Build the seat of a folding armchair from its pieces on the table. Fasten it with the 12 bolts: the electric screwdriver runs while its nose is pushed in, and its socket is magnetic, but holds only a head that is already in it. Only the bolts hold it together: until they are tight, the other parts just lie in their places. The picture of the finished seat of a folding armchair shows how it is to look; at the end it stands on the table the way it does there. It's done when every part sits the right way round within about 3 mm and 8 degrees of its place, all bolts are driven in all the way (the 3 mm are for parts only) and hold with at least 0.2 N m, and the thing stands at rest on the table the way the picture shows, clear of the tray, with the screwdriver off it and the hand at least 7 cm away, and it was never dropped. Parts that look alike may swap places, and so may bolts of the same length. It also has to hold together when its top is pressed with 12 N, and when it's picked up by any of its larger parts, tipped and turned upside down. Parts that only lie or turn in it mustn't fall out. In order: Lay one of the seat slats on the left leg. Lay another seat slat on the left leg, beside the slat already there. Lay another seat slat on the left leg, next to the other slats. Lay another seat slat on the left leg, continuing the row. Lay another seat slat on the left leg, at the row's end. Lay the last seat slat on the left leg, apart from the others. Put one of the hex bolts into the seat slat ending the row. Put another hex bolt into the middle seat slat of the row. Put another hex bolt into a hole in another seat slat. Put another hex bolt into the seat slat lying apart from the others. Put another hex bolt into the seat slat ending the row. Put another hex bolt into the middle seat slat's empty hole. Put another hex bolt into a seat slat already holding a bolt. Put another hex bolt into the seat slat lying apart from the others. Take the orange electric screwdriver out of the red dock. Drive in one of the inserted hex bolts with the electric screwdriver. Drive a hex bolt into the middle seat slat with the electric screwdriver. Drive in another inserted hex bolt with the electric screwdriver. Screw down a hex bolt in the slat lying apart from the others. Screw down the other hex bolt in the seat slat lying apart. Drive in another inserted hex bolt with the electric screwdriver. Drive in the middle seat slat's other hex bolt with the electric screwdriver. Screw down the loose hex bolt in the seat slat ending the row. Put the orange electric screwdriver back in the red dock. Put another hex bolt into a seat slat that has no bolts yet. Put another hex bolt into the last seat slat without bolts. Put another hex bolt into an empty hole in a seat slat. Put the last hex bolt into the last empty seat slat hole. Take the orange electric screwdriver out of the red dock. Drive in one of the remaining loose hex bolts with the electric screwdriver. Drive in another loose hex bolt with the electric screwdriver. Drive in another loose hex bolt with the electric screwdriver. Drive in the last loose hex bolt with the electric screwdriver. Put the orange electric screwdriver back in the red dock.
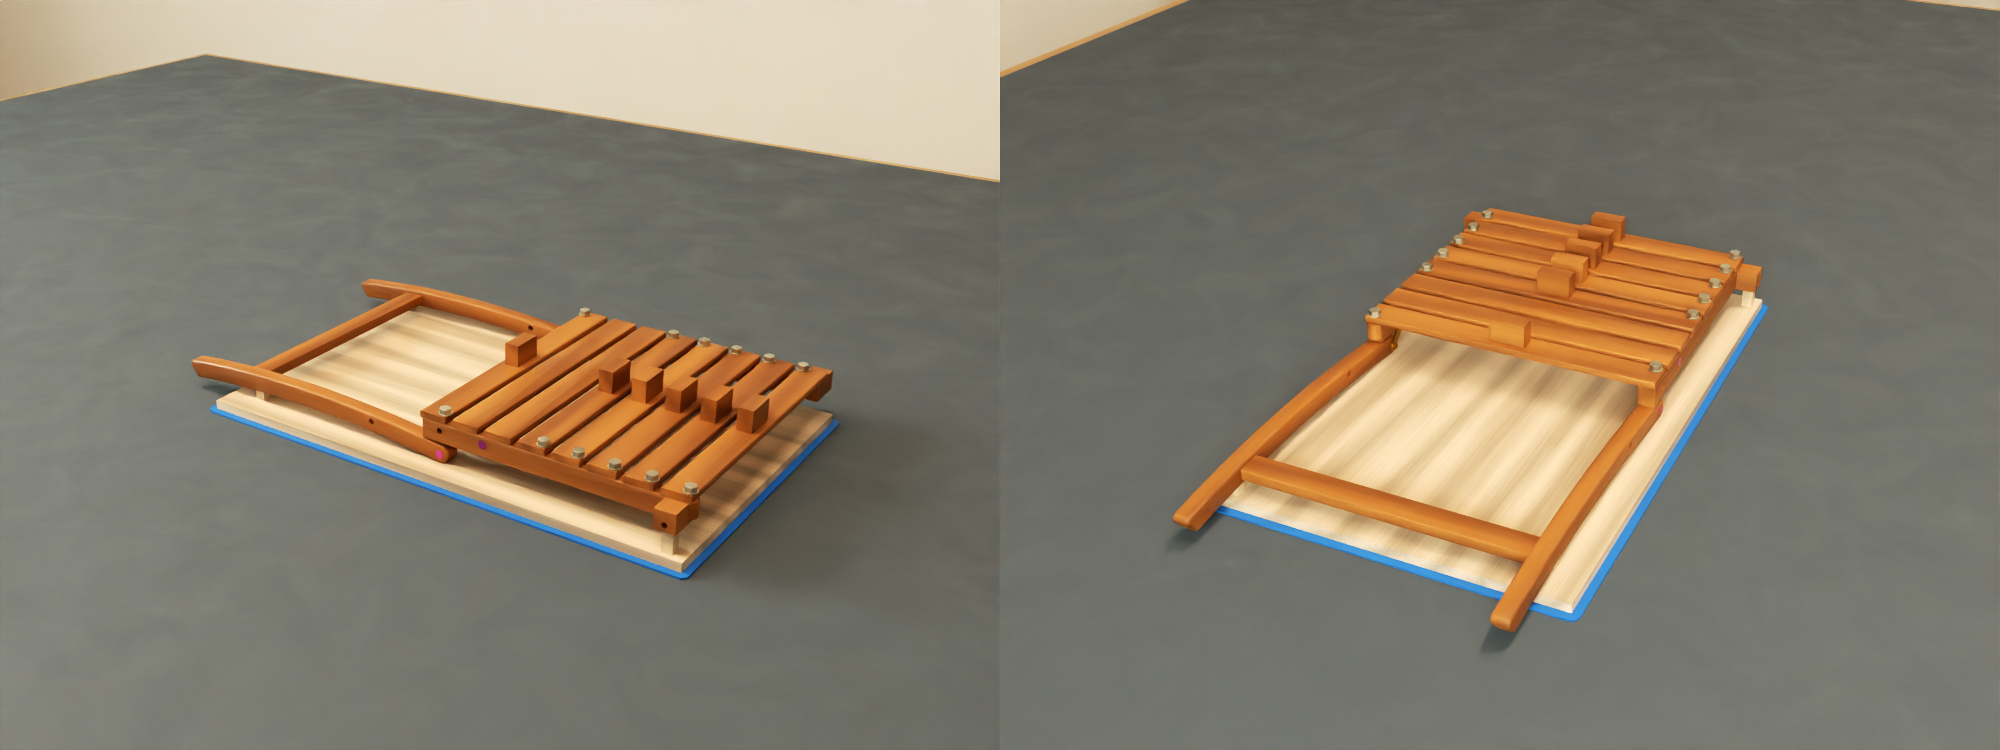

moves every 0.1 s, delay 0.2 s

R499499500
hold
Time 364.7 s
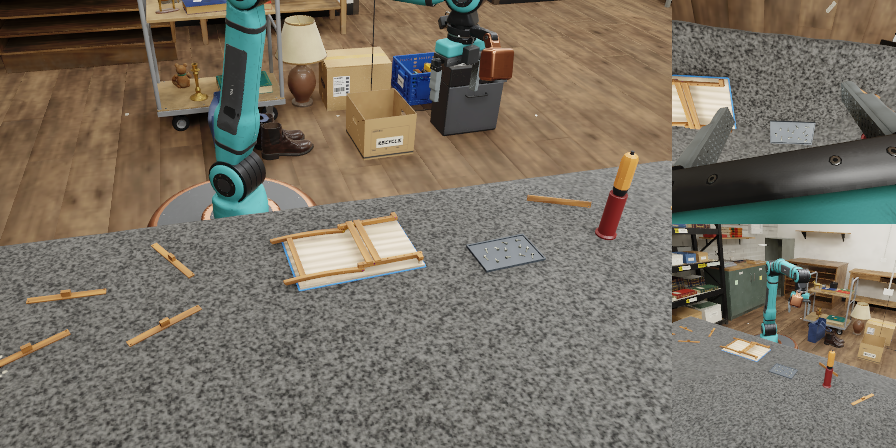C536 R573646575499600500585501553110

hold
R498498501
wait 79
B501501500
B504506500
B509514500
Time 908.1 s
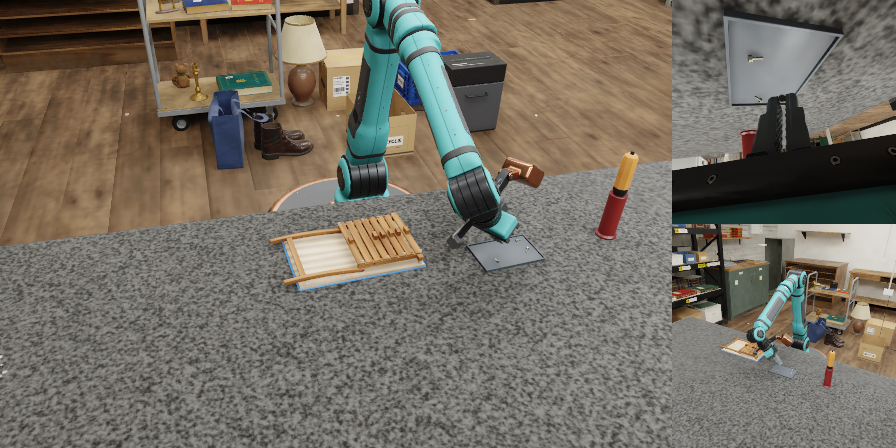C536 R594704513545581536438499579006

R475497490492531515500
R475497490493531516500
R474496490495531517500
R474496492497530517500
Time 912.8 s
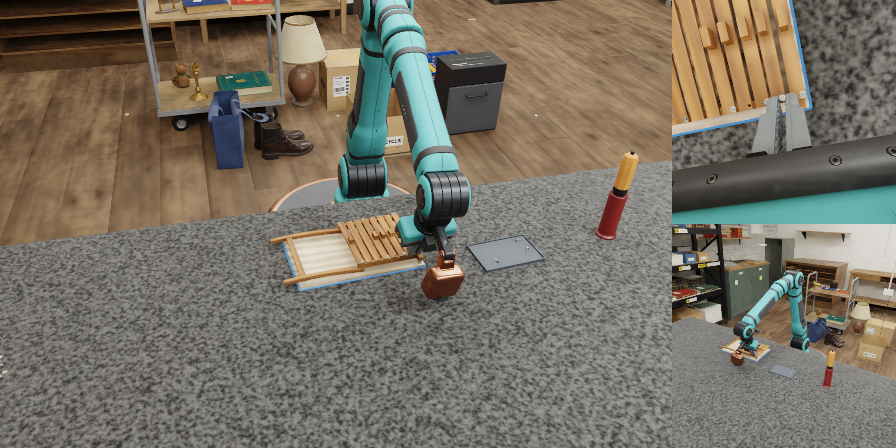C536 R546706504488590543596500527006

R501500500
R502500502
hold
R500499502
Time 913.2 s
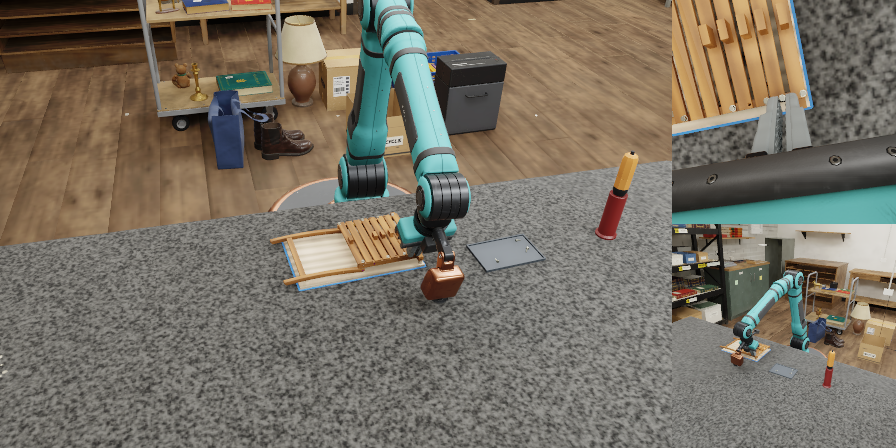C536 R546706504488590543596500527006

R499499501
R499500501
R500501501
hold
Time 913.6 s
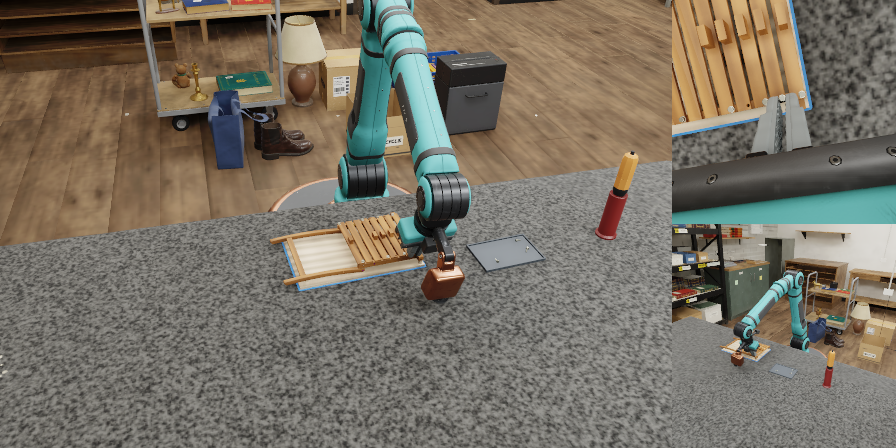C536 R546706504488590543596500527006

hold
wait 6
R501499501
R502499501
R502500501
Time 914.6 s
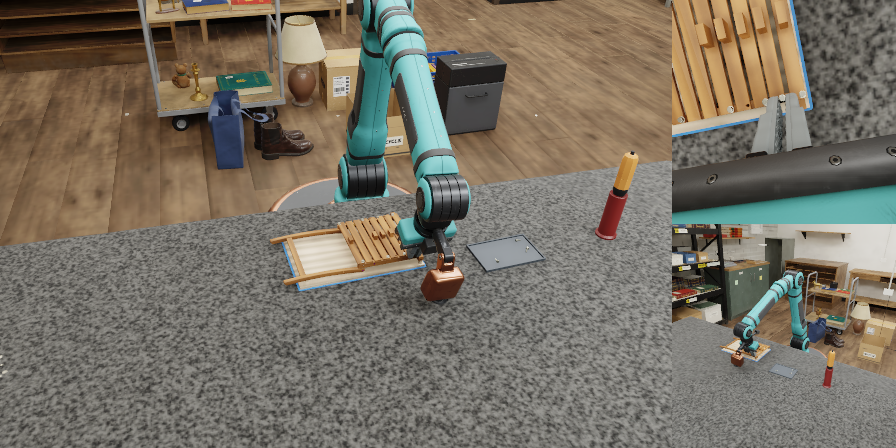C536 R546707504488590543596500527006

hold
R500500502
hold
R499500501
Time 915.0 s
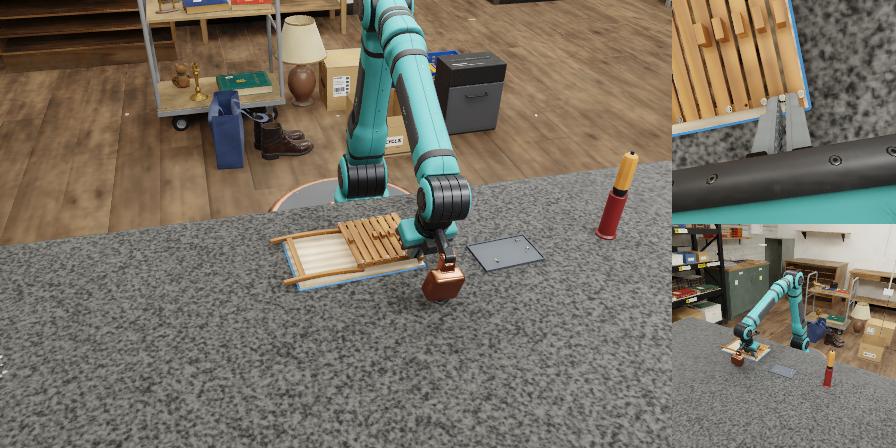C536 R547707504488590543596500527006

hold
R500500501
hold
R500499501
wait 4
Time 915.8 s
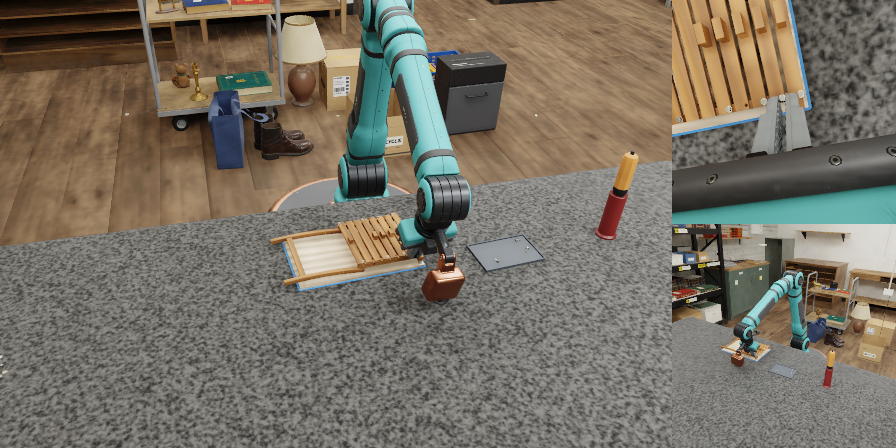C536 R547707504488590543596500527006

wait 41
R500499501500500500514
R500499501500500500505
hold
hold
R500498501
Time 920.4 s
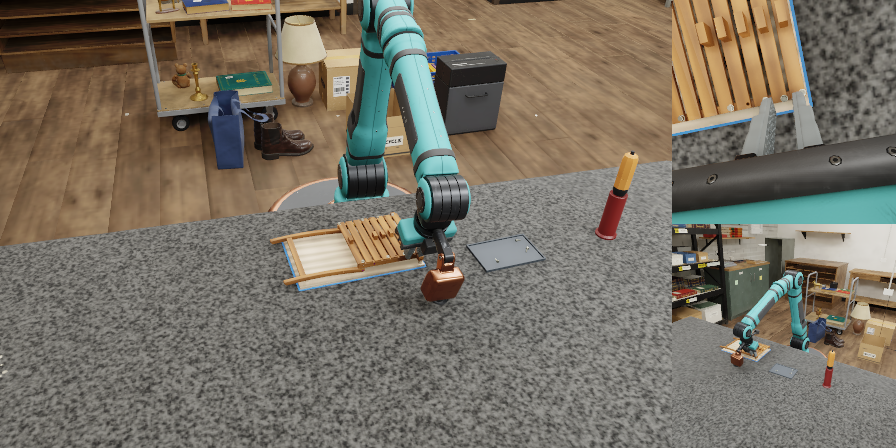C536 R546707504488590543596500527010

R501497501
R502493500499499500500
R506484497498497499500
R511477496496492498500
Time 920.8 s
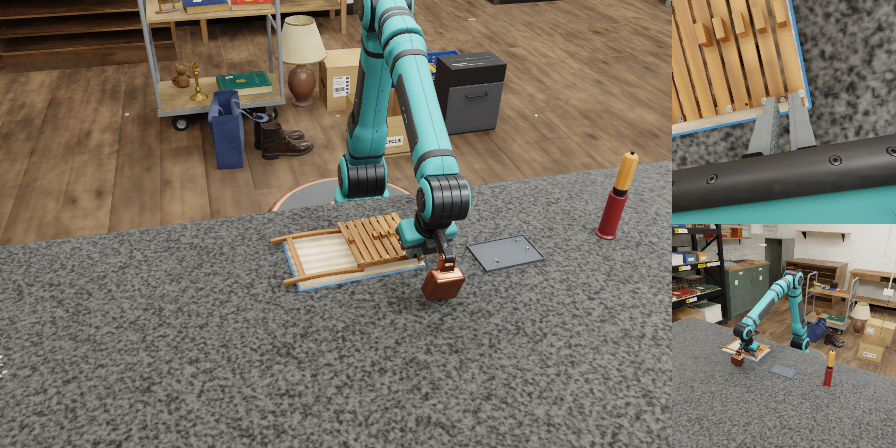C536 R547707504488590543596500527011

R523481501492483496500
R534490508489475494500
R541498513487471491500
R542500514488470489500
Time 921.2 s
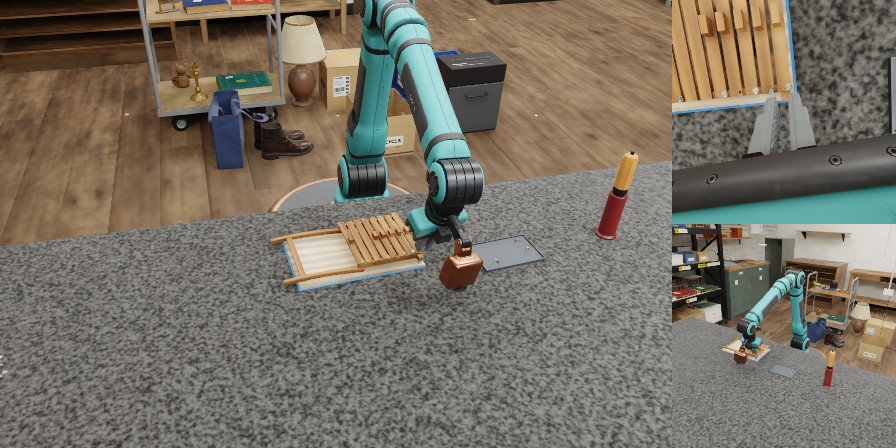C536 R554701503485594532589499545011

R543502515489470488500
R543502515490469487503
R543502516491469485500
R543501516493470484496
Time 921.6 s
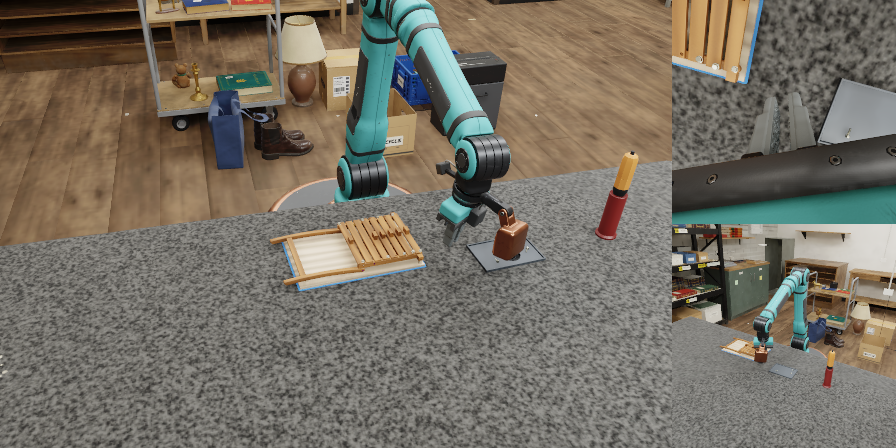C536 R570701508490599513564496577013

R544501517495471484500
R545501519496470484500
R545501520498470483500
R546502521500470483500
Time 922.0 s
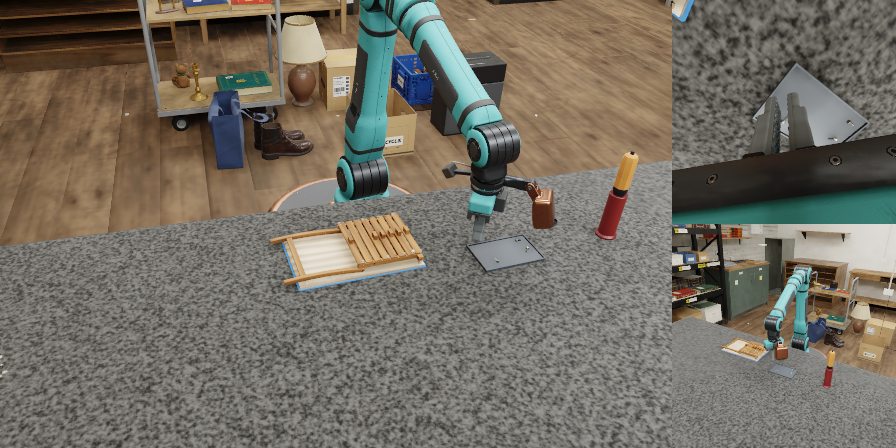C536 R587702514506600505528494596009

R545502521502471483500
R543502521503472484500
R535504517503477487500
R526507512503483490500
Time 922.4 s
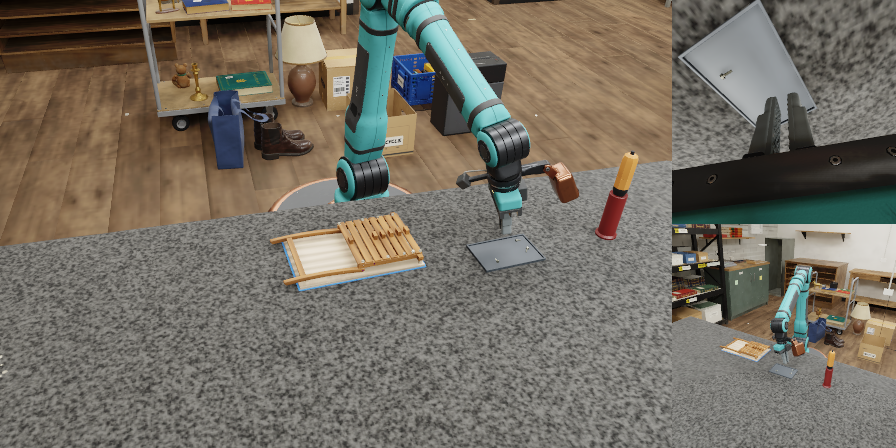C536 R604703522524596512488491599009

R514505507
hold
hold
hold
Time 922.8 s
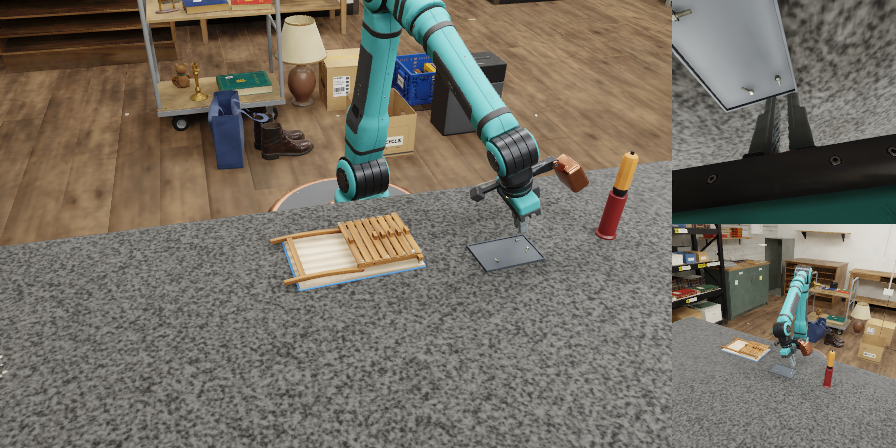C536 R611705525530594518473490596009

hold
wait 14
R500501501501500496500
R500503501503500489500
R500506500505501483500
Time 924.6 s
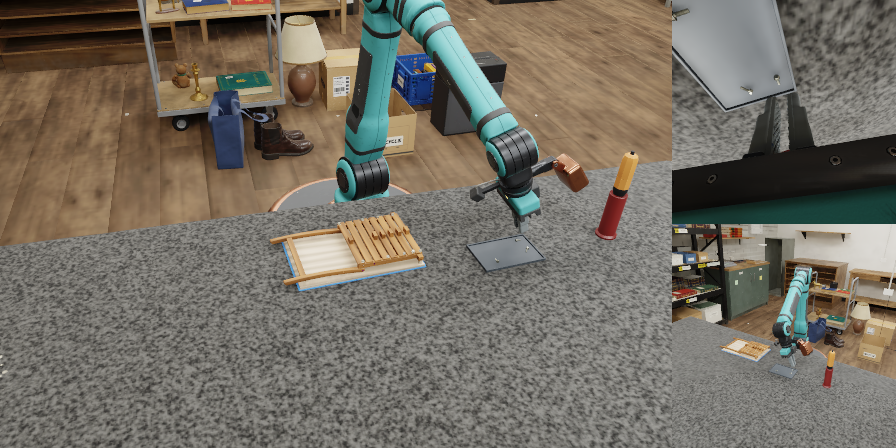C536 R611705525530594518473490596009

R499507500506502480500
R500507500506503479500
R500506500506503479500
R500506501506502480500
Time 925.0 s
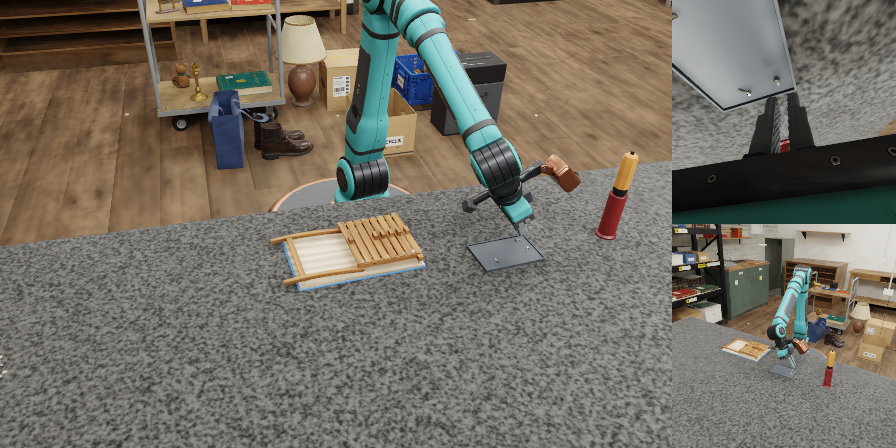C536 R611708525550584523472490595009

R499507501506502480500
R499506501505502484500
R499506500
R500503501501500497500
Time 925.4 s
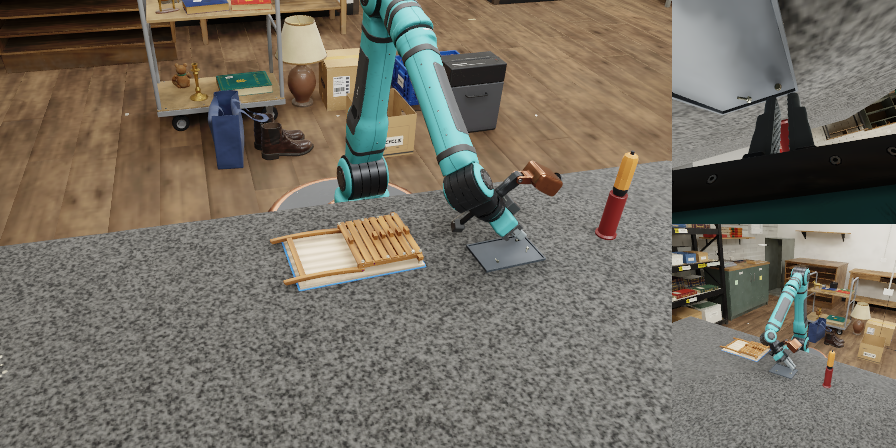C536 R611710525570565527472490596009

R500502501
R500501501
hold
R501500500499500500490
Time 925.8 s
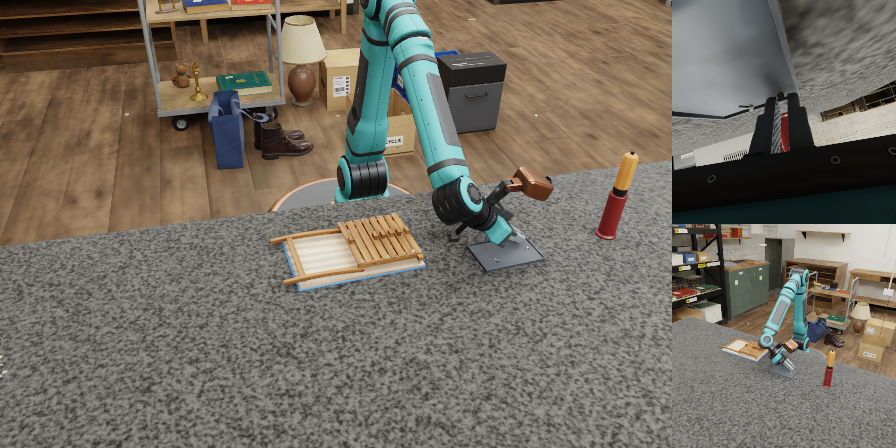C536 R611712525574561528472490596009

hold
hold
R500500501
hold
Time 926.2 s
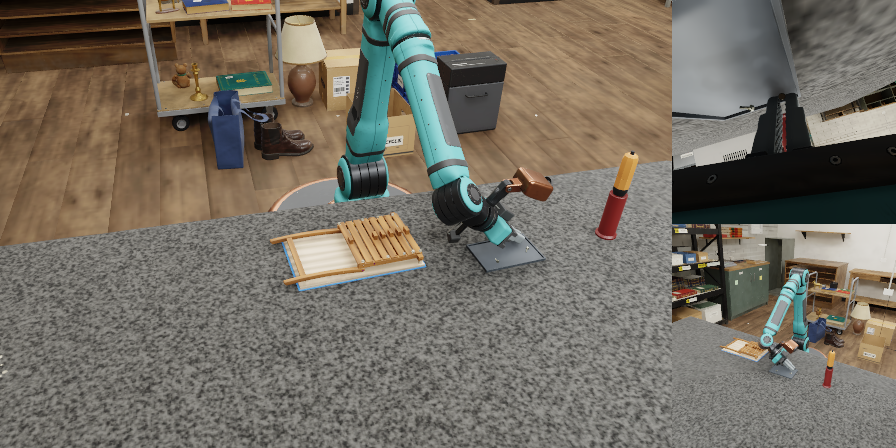C536 R611712525574561528472490596006

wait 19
R499491500500501501500
R497478497500502502500
R488473487498508507500
R478478474496516514500
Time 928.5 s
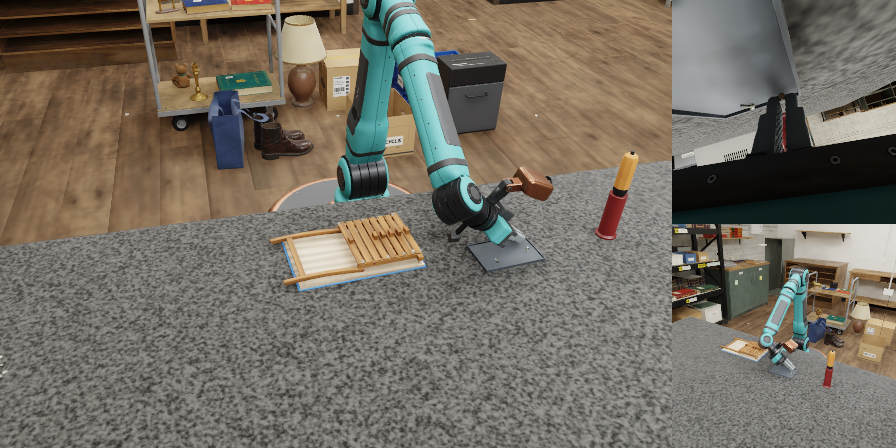C536 R610709524574562527474490596006

R470488464495521520500
R468494459496523522500
R467498459498524523500
R467499460499525523500
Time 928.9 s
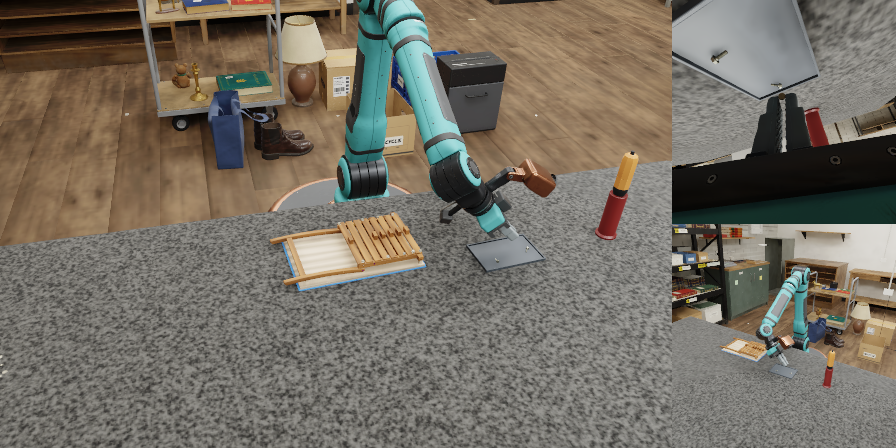C536 R602704515565575511494490599006

R466498462501525523500
R466496464503524523500
R464496469505524522500
R461497476507524522500
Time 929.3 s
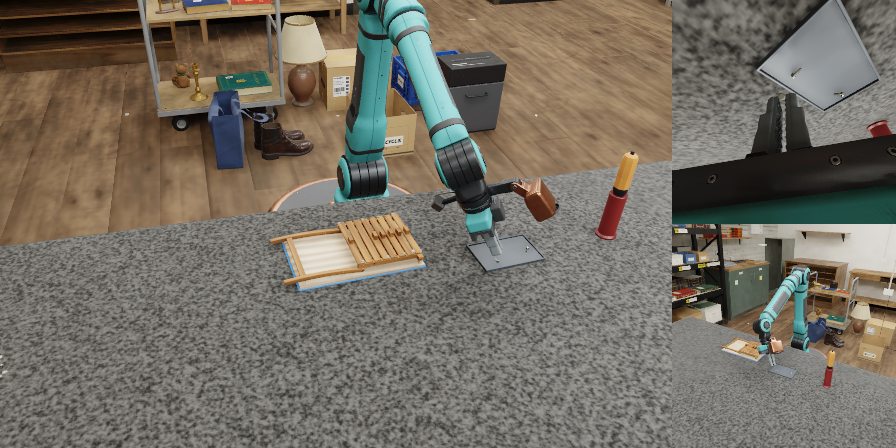C536 R590703500541591495528492596006

R456496487509525521500
R453496497511525520500
R451495505513525519500
R451494510515525518500
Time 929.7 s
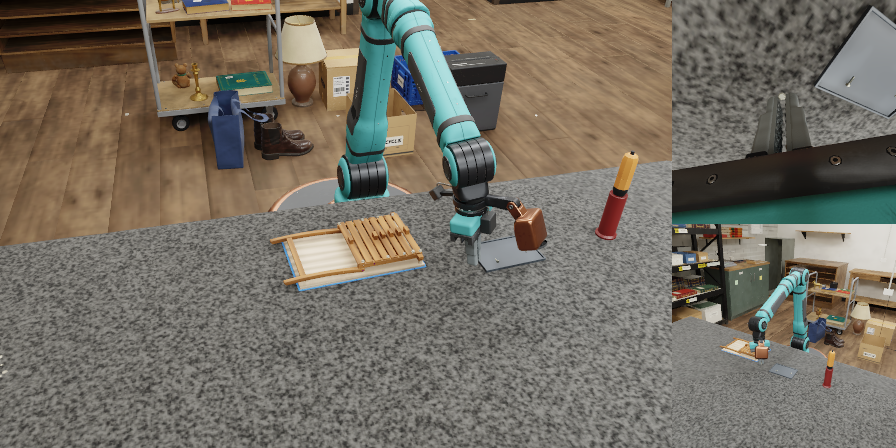C536 R572702492510599498562495579006

R451494511516525517500
R451495512518525516500
R451495512519525514500
R452496512520524512500
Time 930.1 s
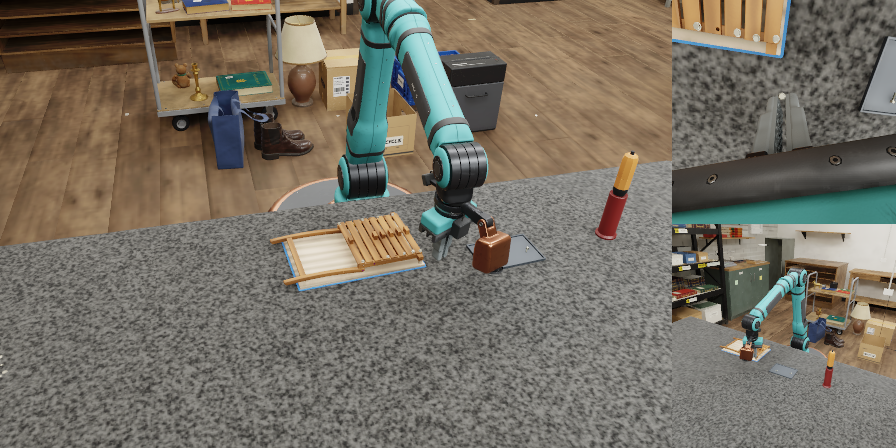C536 R554700495492598518584497554006

R462504510517519509500
R475514507512513506500
R489516504506507504500
hold
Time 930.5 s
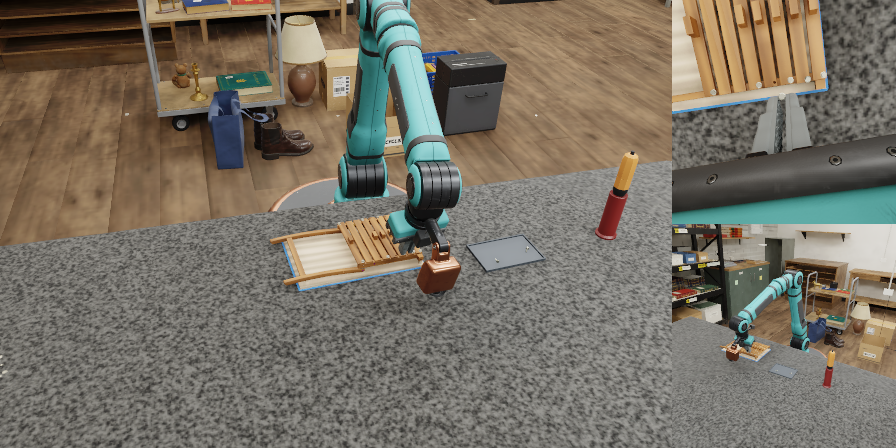C536 R539702498488591541596499529006

R499502502
R500499502
hold
hold
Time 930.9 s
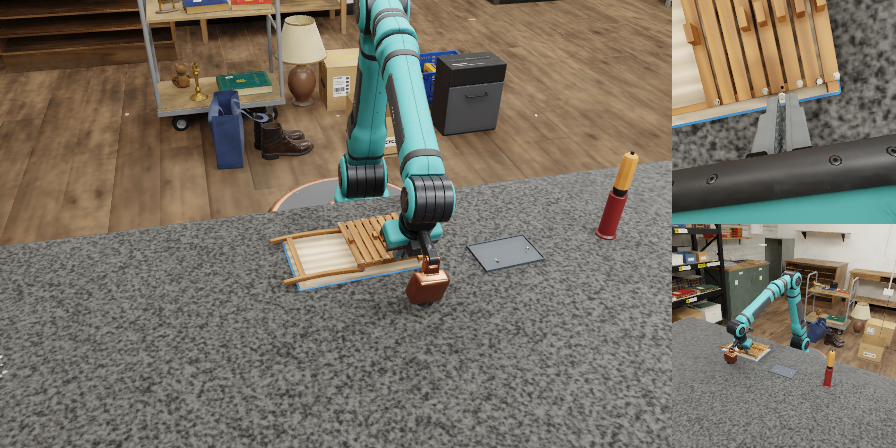C536 R538704499488590543596500527006

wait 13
R500499502
R499501505
R498502507
R499502507
R499501505
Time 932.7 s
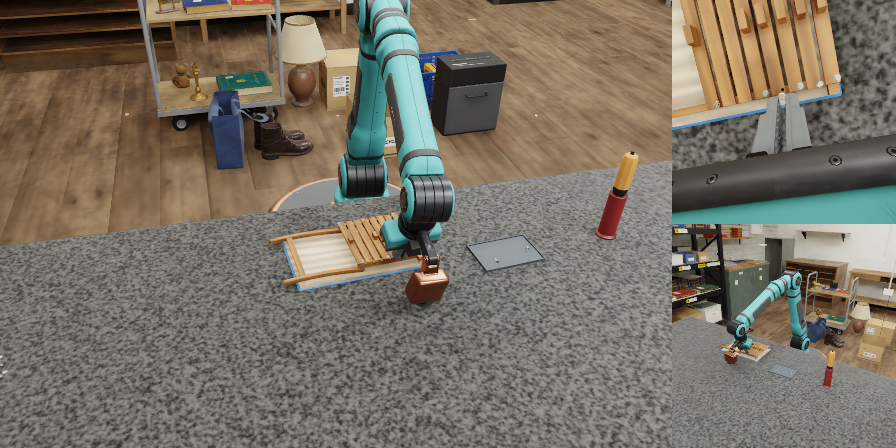C536 R538705500488590543596500527006

R500501503
hold
R500500501
hold
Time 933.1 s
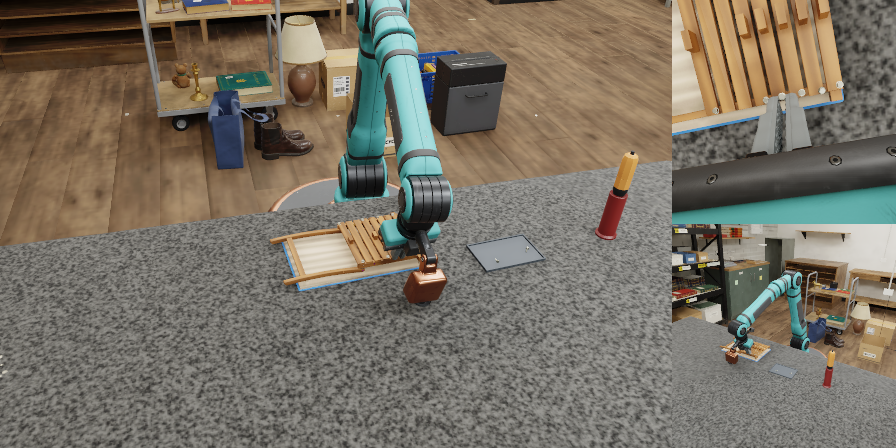C536 R537706501488590543596500527006

R500499500
R501499501
hold
R501499503
R499499502
R499499501
